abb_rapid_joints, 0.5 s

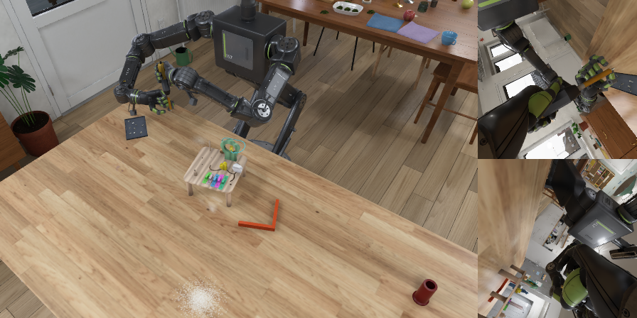R joints 67 49 -84 78 -16 84 -11, 446 -116 909, 23 97 -10, -97 23 0, 3, tips 17 34 106, 18 60 108, 7 43 74, -10 40 66, -21 39 59. L joints 69 13 -47 88 105 -66 -120, 481 -131 1073, 47 -82 -33, 88 46 13, 0, tips 63 -97 79, 21 -40 83, 6 -30 65, -11 -30 62, -28 -40 70. Torso joints 350. Base. Camera 1253 895 1890, -55 -43 -71, -60 80 -2
T_ROB_R: MoveAbsJ [67.1,49.2,-84.1,77.9,-15.9,83.5,-10.5], vmax, fine, tool0;
T_ROB_R: g_MoveTo 2.6;
T_ROB_R: Set_thumb [17.4,34.1,106.4];
T_ROB_R: Set_index [18.3,59.9,107.5];
T_ROB_R: Set_middle [6.6,43.4,73.6];
T_ROB_R: Set_ring [-9.6,40.1,65.9];
T_ROB_R: Set_little [-21.1,39.3,59.5];
T_ROB_L: MoveAbsJ [69.2,12.9,-47.5,88.0,105.5,-66.0,-119.9], vmax, fine, tool0;
T_ROB_L: g_MoveTo 0.0;
T_ROB_L: Set_thumb [63.4,-96.9,78.6];
T_ROB_L: Set_index [21.2,-40.0,83.3];
T_ROB_L: Set_middle [5.7,-30.0,65.2];
T_ROB_L: Set_ring [-10.8,-29.8,62.0];
T_ROB_L: Set_little [-27.9,-39.5,69.6];
Set_torso [349.9];
Set_base [0.0,0.0,0.0];

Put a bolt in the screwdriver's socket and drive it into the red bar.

T_ROB_R: MoveAbsJ [73.0,52.2,-88.6,77.4,-24.1,82.4,1.0], vmax, fine, tool0;
T_ROB_R: g_MoveTo 0.0;
T_ROB_R: Set_thumb [17.4,35.9,105.5];
T_ROB_R: Set_index [18.3,59.0,107.5];
T_ROB_R: Set_middle [6.6,43.4,70.4];
T_ROB_R: Set_ring [-9.6,41.2,62.3];
T_ROB_R: Set_little [-21.1,39.3,56.3];
T_ROB_L: MoveAbsJ [71.2,24.0,-45.0,89.8,106.2,-71.9,-118.7], vmax, fine, tool0;
T_ROB_L: Set_thumb [63.5,-96.0,79.5];
T_ROB_L: Set_index [21.3,-39.3,79.6];
T_ROB_L: Set_middle [5.6,-30.6,62.1];
T_ROB_L: Set_ring [-11.1,-31.0,58.3];
T_ROB_L: Set_little [-28.1,-40.6,68.2];
Set_base [-0.1,0.0,0.0];
